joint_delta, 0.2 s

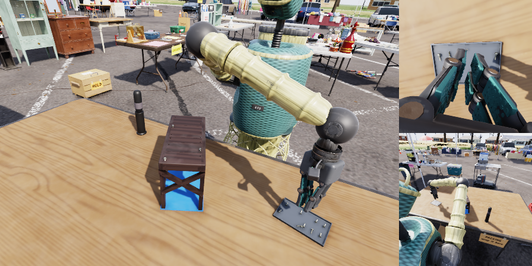R joints 117 -2 67 83 -66 -70 -70, 728 271 96, 13 3 -99, -55 -83 -10, 11. Torso joints 433. Base. Camera 1244 162 564, -77 -36 -53, -45 89 5

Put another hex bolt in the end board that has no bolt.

R491447487474465483410500 B500500500
